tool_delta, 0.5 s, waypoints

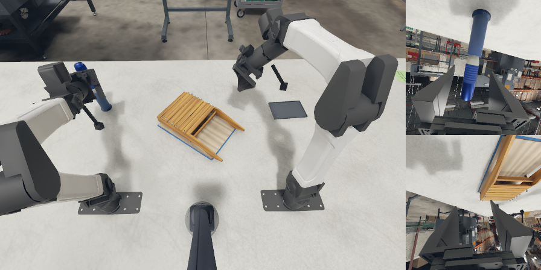R 149 465 538, -57 79 24, -31 6 -95, 70. L -421 493 507, -27 42 87, -96 0 -29, 75. Camera 1392, 0 84 55, 100 0 0

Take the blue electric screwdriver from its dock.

R523485471493495500500 L497500514500500500499
